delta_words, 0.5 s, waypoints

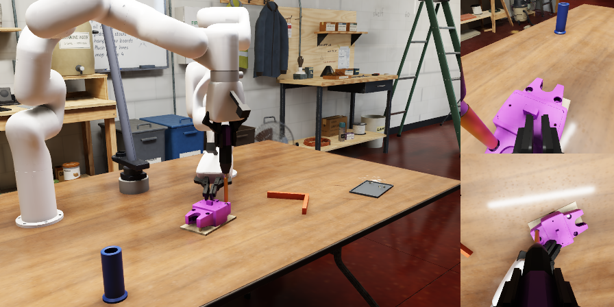R -17 236 1144, -1 100 0, -86 -1 -50, 32. L -63 395 1162, -16 45 -88, -98 1 18, 8. Camera 472, 0 24 97, 100 2 0

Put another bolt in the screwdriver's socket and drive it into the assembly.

R left 1 down 4 tipaway 0 close 32 L left 1 down 9 away 4 tipaway 1 open 1
